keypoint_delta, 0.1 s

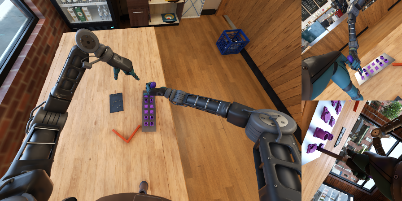R -15 563 383, -47 9 88, -88 -7 -47, 0, tips 65 95 79, 21 38 83, 5 32 71, -11 38 73. L -123 442 328, 0 100 0, -100 0 4, 71, tips 15 13 123, 15 -104 124, 6 -43 74, -10 -40 66. Base. Head 7 66. Camera 702, 0 91 41, 100 0 0

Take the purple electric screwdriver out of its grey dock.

R501492501499502499499502499t499500500i500500494m500501495r500501496 L500500500505500500496500501t500499500i500499500m500500500r500500500 B500500500
